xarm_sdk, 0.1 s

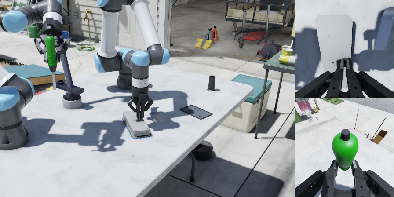R 284 -340 402, 56 -57 -60, -71 -70 1, 31. L 430 26 62, 1 0 -100, 62 79 1, 5. Camera 1243 -1134 758, -51 76 -40, 83 56 2
right.set_servo_cartesian([283.8, -340.4, 401.8, 179.4, -53.0, -44.8])
right.set_gripper_position(313)
left.set_servo_cartesian([429.5, 26.5, 62.3, 179.7, 0.4, 142.0])
left.set_gripper_position(49)

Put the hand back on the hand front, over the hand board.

right.set_servo_cartesian([283.7, -340.3, 402.5, 179.4, -53.0, -44.8])
right.set_gripper_position(216)
left.set_servo_cartesian([429.6, 26.4, 62.1, 179.7, 0.4, 142.0])
left.set_gripper_position(188)
